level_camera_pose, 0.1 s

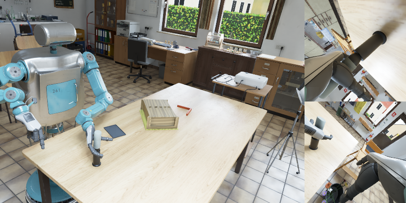R -466 624 855, 0 100 0, 80 0 -60, 72, tips 15 -12 123, 15 105 124, 7 44 74. L -174 717 979, 94 27 -21, 28 -26 93, 96, tips 15 12 123, 22 -105 124, 4 -106 125. Base. Camera 841, 4 40 91, 100 -10 0
R384656464500600500580500440072t500500500i500500500m500500500 L456679495594527479528474593096t500500500i500500500m500500500 B500500500

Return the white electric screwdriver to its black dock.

Rm500500499 L454673496
